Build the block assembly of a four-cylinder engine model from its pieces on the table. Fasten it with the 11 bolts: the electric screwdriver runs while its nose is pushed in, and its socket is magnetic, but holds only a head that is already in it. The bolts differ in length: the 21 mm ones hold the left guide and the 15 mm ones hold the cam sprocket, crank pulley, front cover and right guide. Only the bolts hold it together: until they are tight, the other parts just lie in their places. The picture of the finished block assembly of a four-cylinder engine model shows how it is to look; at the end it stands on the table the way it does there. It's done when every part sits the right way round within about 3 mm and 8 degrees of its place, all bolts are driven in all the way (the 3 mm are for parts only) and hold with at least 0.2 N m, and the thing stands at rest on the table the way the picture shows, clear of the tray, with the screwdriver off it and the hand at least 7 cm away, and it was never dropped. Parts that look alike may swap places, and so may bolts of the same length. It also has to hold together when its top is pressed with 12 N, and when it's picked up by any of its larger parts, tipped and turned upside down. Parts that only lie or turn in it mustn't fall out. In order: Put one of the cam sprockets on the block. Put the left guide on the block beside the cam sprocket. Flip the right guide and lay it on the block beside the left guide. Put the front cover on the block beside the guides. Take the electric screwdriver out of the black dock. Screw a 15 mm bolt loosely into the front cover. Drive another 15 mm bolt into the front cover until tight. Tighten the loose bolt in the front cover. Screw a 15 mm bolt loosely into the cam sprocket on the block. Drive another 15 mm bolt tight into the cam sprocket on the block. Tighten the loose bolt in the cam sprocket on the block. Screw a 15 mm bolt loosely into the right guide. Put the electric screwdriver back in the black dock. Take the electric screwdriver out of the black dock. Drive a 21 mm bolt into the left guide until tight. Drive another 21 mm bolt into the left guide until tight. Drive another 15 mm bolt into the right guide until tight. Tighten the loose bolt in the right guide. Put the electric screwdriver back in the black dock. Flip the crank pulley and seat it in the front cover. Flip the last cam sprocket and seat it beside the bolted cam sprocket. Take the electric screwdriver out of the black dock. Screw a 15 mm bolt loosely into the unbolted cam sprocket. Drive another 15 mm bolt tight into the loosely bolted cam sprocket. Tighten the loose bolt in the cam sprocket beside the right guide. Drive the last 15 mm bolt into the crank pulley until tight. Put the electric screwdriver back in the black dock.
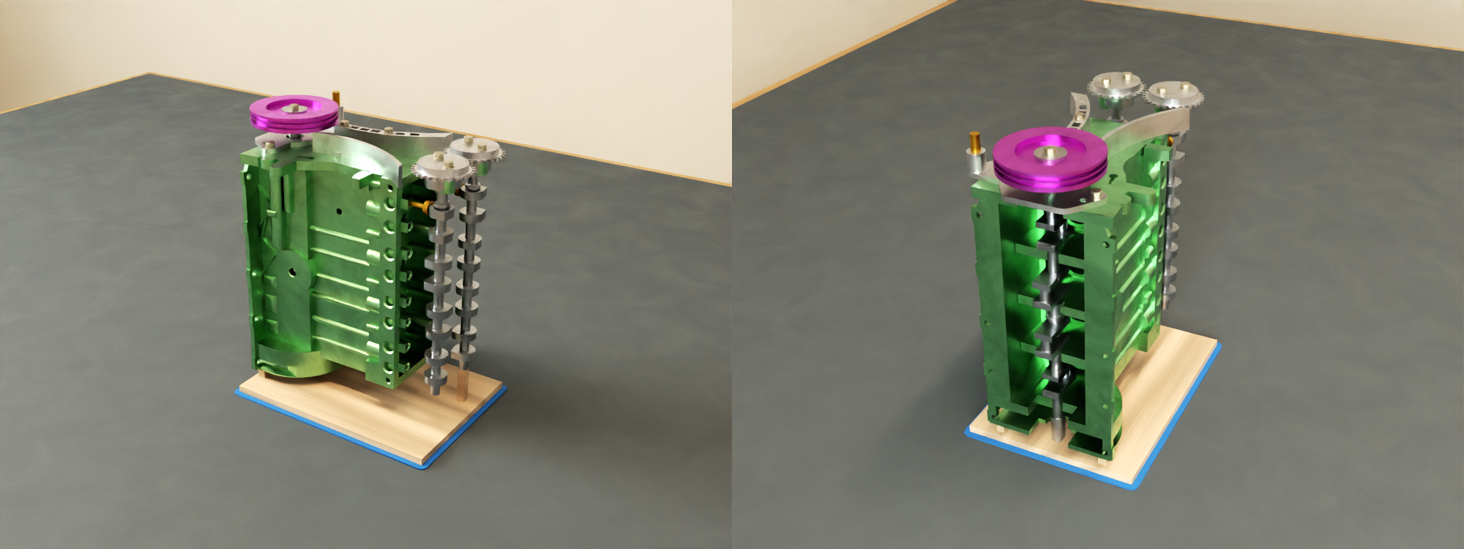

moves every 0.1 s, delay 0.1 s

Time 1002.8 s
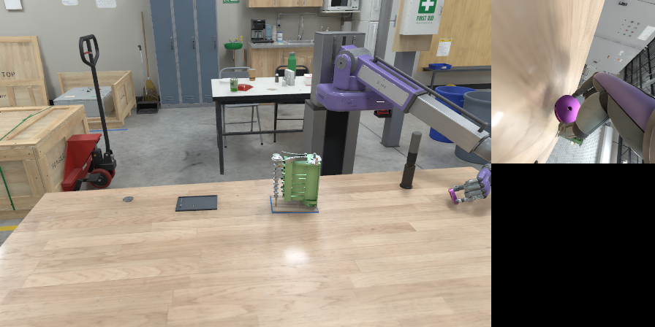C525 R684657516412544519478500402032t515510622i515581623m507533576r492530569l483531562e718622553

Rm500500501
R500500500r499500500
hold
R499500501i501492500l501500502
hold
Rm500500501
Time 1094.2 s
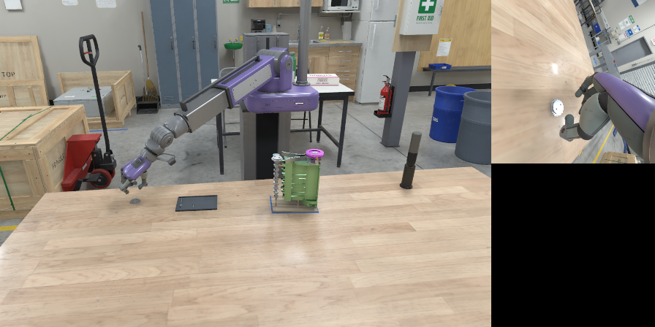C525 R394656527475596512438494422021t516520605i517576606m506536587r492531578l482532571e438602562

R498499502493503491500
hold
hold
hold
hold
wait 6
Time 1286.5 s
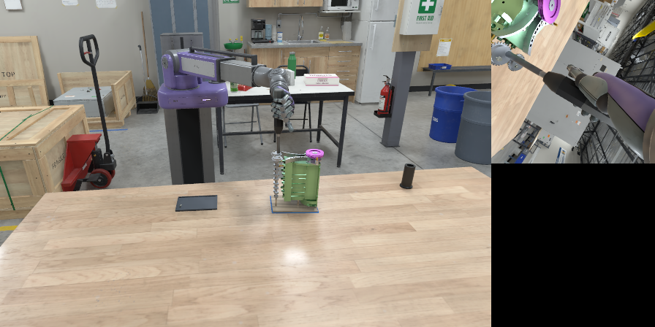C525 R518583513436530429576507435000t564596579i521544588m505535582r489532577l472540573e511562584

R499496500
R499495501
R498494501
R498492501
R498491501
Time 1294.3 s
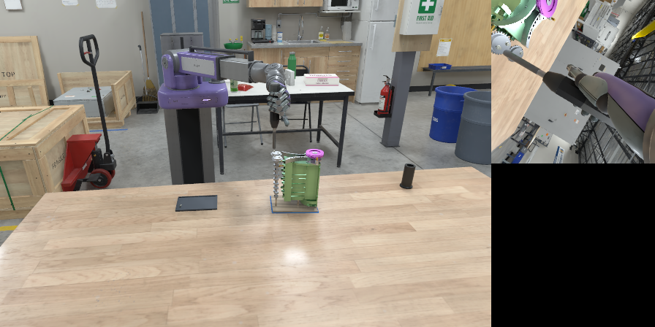C525 R515579515436529429576507435000t565596579i521544588m505535582r489532577l472540573e508559587

R499500501
R499500501
R499500501
R499500501
R499500501
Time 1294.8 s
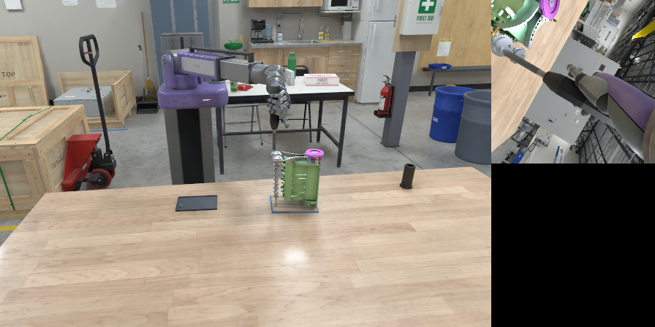C525 R515580515436528429576507435000t565596579i521544588m505535582r489532577l472540573e509560587

R499500501
R499500501
hold
R499499502
R499500502
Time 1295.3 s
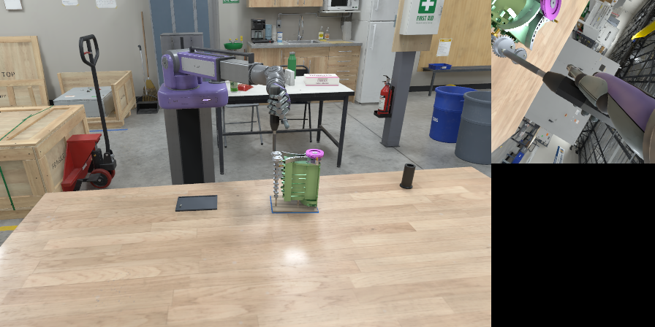C525 R515581515436528429576507435000t565596579i521544588m505535582r489532577l472540573e509561587

hold
R499498501
hold
hold
hold
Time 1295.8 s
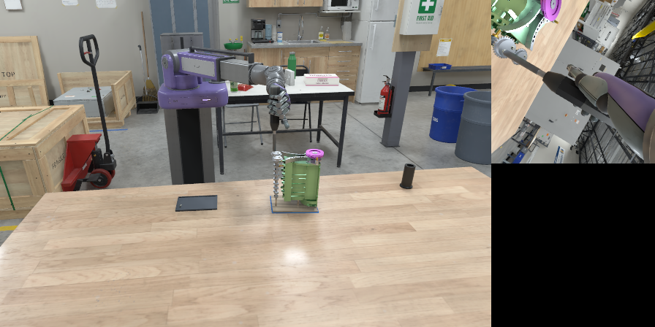C525 R515581515436529429576507435000t565596579i521544588m505535582r489532577l472540573e509561587

hold
hold
hold
hold
hold
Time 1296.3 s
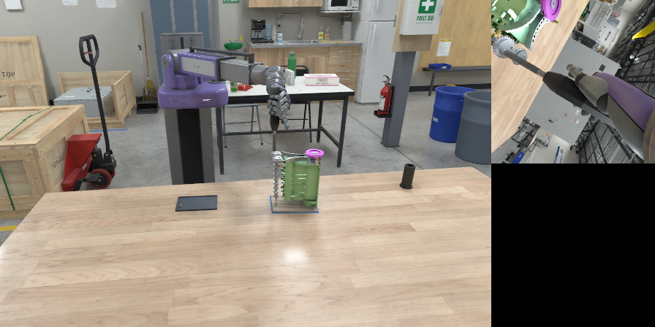C525 R515581515436529429576507435000t565596579i521544588m505535582r489532577l472540573e509561587

hold
R498499501
R498500501501501500500
hold
R499501500
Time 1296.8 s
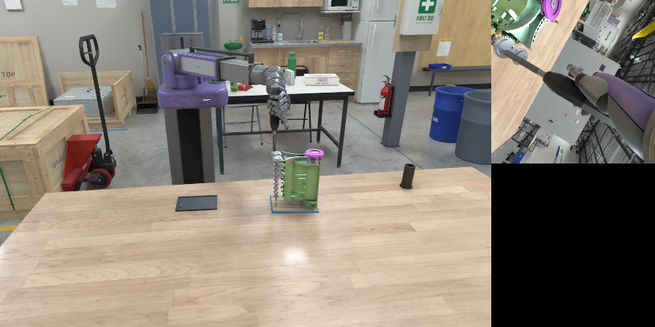C525 R515581515436529429575507434000t565596579i521544588m505535582r489532577l472539573e509561587

hold
R498501501
R498501501
hold
hold
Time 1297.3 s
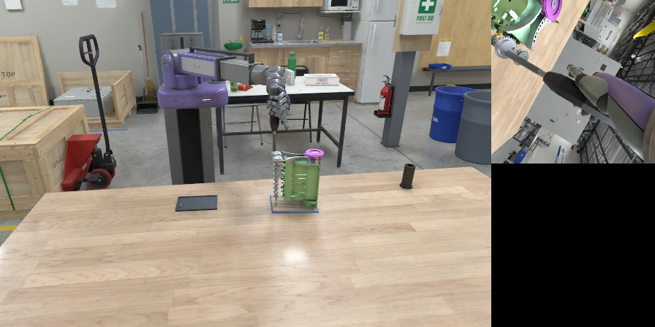C525 R515581515435529430575507434000t564596579i521544588m505535582r489532577l472539573e509561587

R499501501
hold
hold
R499501501
R499501501
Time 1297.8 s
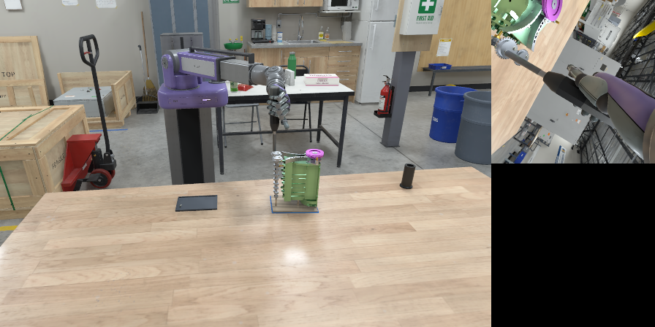C525 R515582515435529430575507434000t564596579i521544588m505535582r489532577l472539573e509561587

hold
R499501500
hold
hold
R498501501
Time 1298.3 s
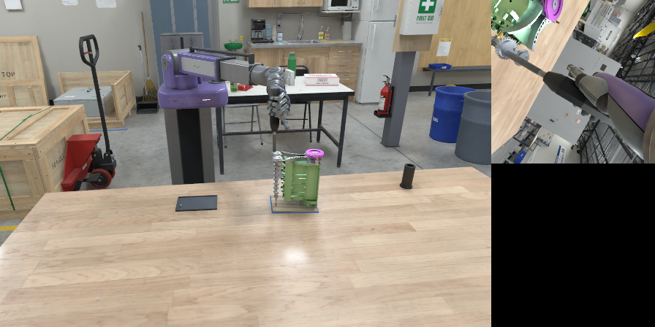C525 R515582515435529429575507434000t564596579i521544588m505535582r489532577l472539573e509562587

hold
hold
hold
hold
hold
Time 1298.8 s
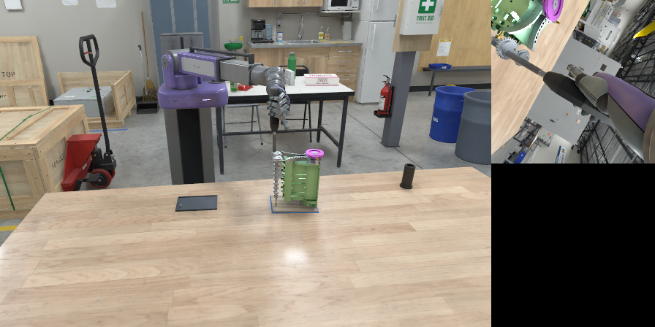C525 R515582515436529429575507434000t564596579i521544588m505535582r489532577l472539573e509562587

R499501500
hold
hold
hold
hold
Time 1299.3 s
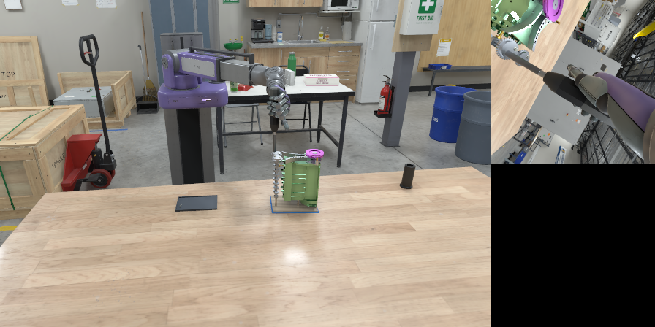C525 R515582515436530430575507434000t564596579i521544588m505535582r489532577l472539573e509562587

hold
hold
hold
hold
hold
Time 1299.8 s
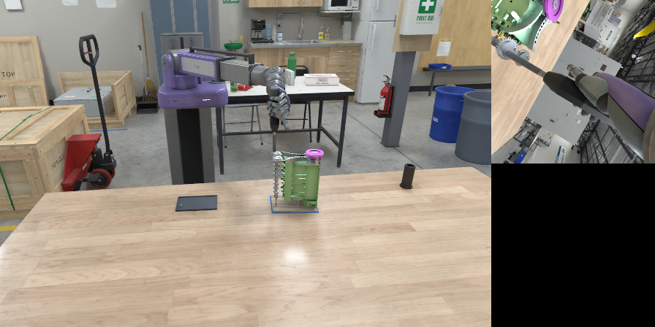C525 R515582515436530430575507434000t564596579i521544588m505535582r489532577l472539573e509562587

hold
hold
R499501501
hold
R499502500
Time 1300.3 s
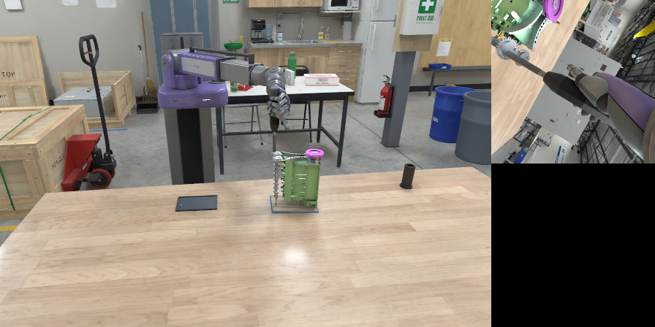C525 R515582515435530430575507434000t564596579i521544588m505535582r489532577l472539573e509562587

hold
R498502501
hold
R498502500499500500500
hold
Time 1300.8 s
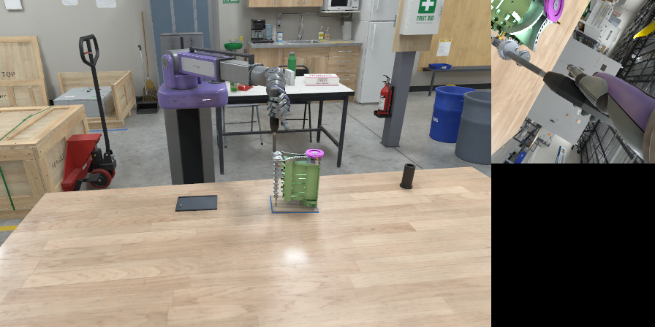C525 R515583516436530429575507434000t564596579i521544588m505535582r489532577l472539573e509562587

R499502500
R499502500
R499503500
hold
hold
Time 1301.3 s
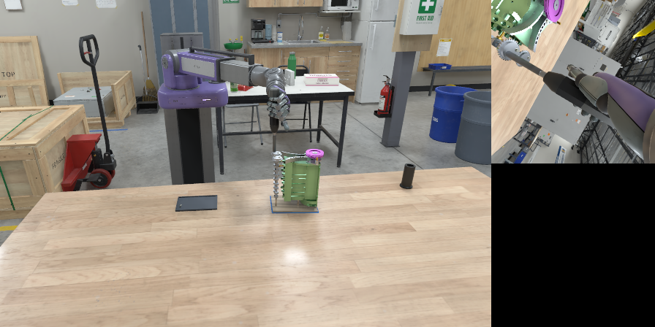C525 R515583515436530429575507434000t564596579i521544588m505535582r489532577l472539573e509563587

hold
hold
hold
hold
Rm500499494
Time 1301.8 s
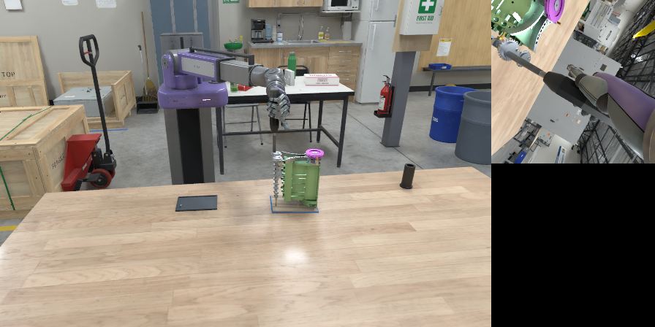C525 R515583515436530429575507435000t565596579i521544588m505536582r489533578l472540573e509563587

Rl500499497
hold
hold
hold
hold
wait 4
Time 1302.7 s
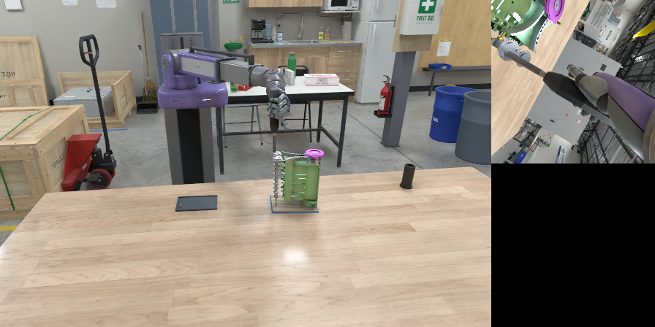C525 R515583515436530429575507434000t564596579i521544588m505535582r489532577l472539573e509563587

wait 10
R499499500
R499497501
R499496501
R499495501
R499494500
R499492501
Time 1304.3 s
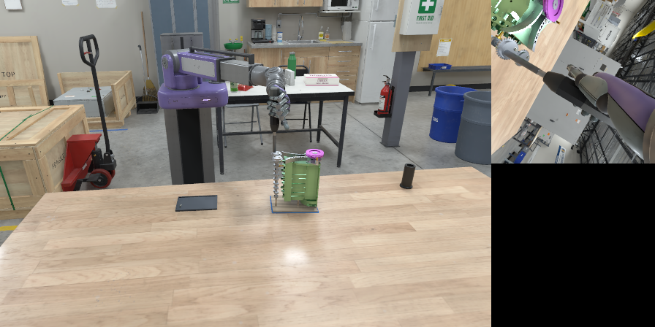C525 R515582515435529429575507434000t565596579i521544588m505535582r489532577l472539573e509562587

R498491501
R498492501
R499492501
R499492501
R499493501
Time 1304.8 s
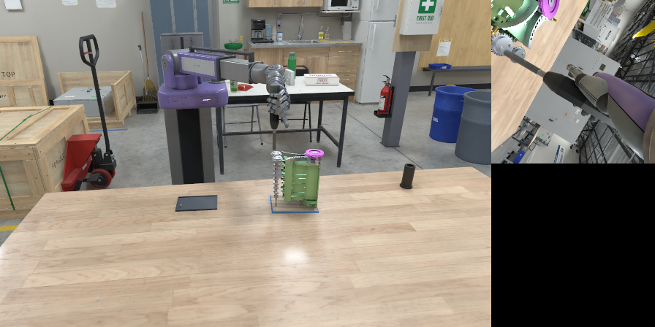C525 R515579515435529429575507434000t565596579i521544588m505535582r489532577l472539573e509559587

R498496501
hold
hold
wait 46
R496498501501500500500
R492498501501500502500
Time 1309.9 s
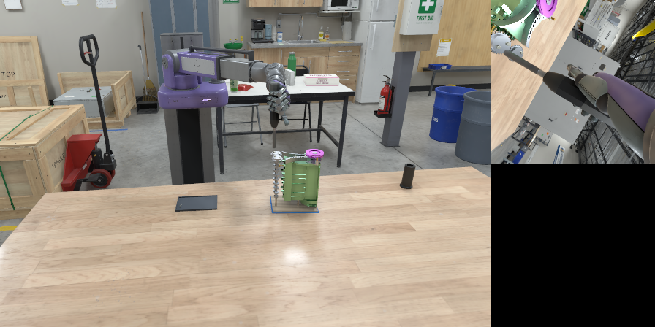C525 R515578515435528429575507434000t565596579i521544588m505535582r489532577l472539573e508559587

R484503500501500504500
R475511498500501506500
R466518497501501507500
R459522496502501507500
R455524497502501505500
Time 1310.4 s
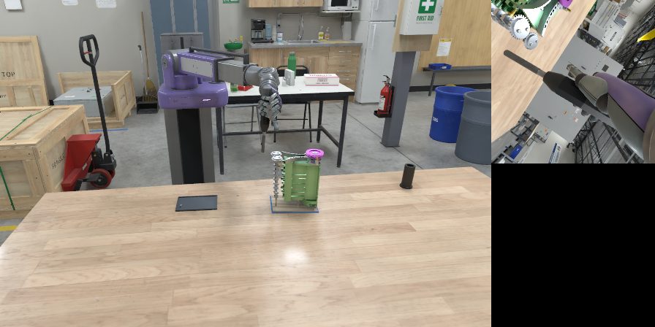C525 R506582514433523430574513434000t565596579i521544588m505535582r489532577l472539573e502563587

R454525498502502502500
R454525499503503498500
R453524497504503494500
R452523496503504490500
R451522496502505488500
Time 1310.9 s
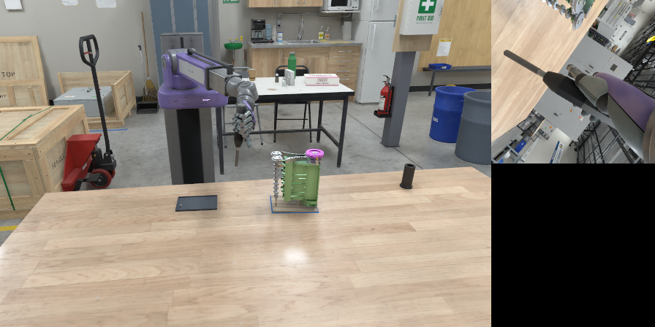C525 R481597512430526433571516432000t565596579i521544588m505535582r489532577l472539573e480574585

R451522495502505488500
R451521494501506490500
R452522494501506493500
R453522495501507496500
R453523495501507499500
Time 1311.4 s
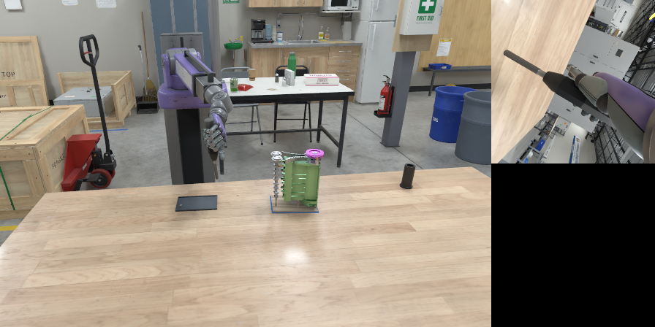C525 R457609509429538440566506425000t565596579i521544588m505535582r489532577l472539573e462581582

R454523495501508501500
R457523495501508502500
R461521497501508503500
R466519498500508503500
R472515498500508503500
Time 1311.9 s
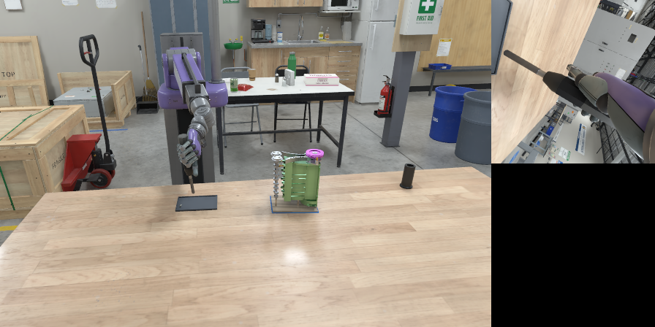C525 R435621507421536451556509417000t565596579i521544588m505535582r489532577l472539573e451591577

R478513498500506502500
R487512499500504501500
R493509500
R497504500
hold
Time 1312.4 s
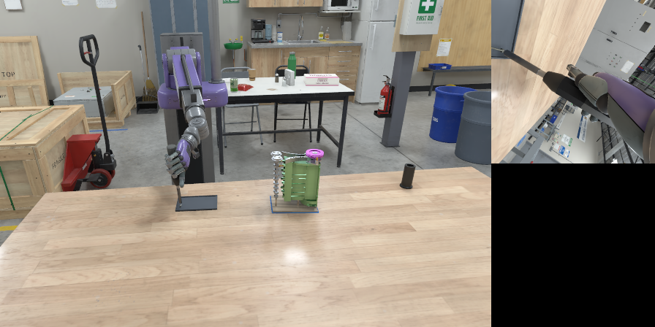C525 R427627506416533457549510413000t565596579i521544588m505535582r489532577l472539573e448597575

hold
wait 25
R500500500
R500502499
R500503499
R499503499
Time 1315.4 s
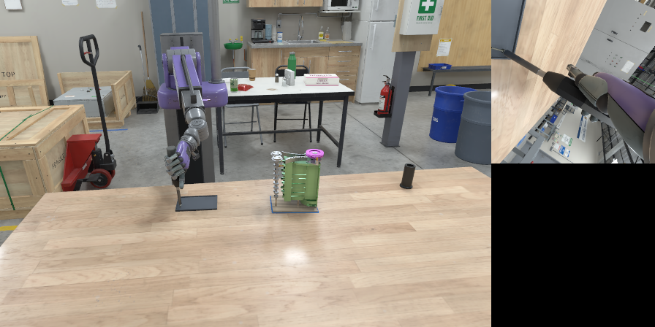C525 R427628506416533457549510413000t565596579i521544588m505535582r489532577l472539573e449598574

R499503500
R498503500
hold
hold
hold
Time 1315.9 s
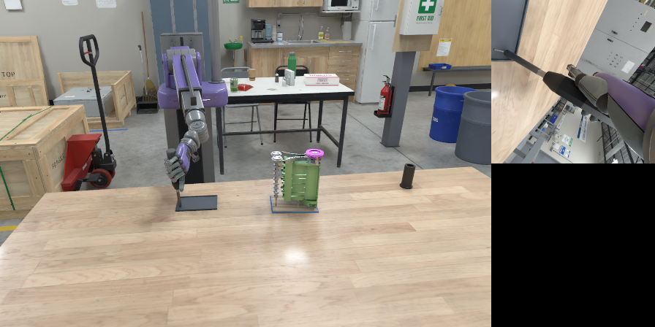C525 R427630505416534457549510413000t565596579i521544588m505535582r489532577l472539573e448599574

hold
hold
hold
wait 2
R501499502
R506499504
